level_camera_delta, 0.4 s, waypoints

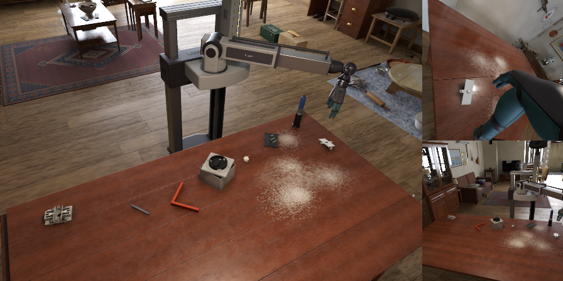R 704 972 1383, -12 99 6, -38 1 -92, 93, tips 15 -10 122, 24 104 119, 7 105 123, -8 32 78, -18 32 70. Base. Camera 1919, 2 66 75, 100 -3 0

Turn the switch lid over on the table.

R500500500500500500473t500499500i492499500m499433467r500500500l500500500
